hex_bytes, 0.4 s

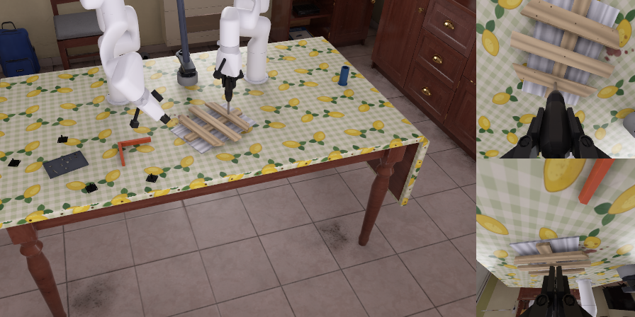R -262 1073 1489, 46 83 31, -56 -1 83, 2. L -11 1012 1662, 0 100 1, -88 0 48, 31. Camera 1961, 2 65 76, 100 -3 0

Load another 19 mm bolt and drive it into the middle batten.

800800800800800800FFF78A7457DD74088180DFFF
